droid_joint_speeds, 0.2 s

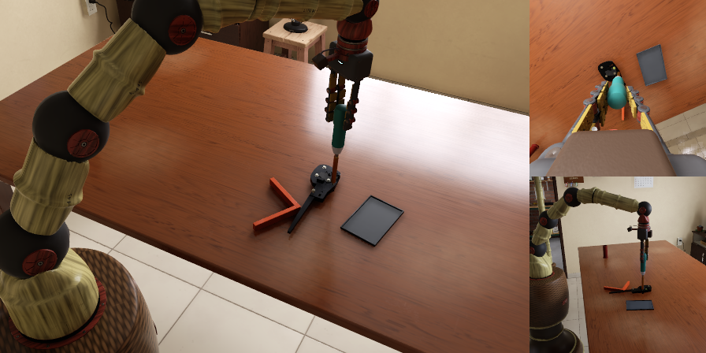R joints -2 32 11 61 1 76 2, 749 31 233, -1 3 -100, 0 -100 -3, 36. Torso joints 80. Base. Camera 56 -720 901, 41 64 -65, 84 -54 0

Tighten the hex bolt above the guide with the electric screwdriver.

[0.00, 0.01, 0.00, -0.01, 0.00, 0.00, 0.00, 0.84, 0.000, 0.000, 0.000, 0.00]
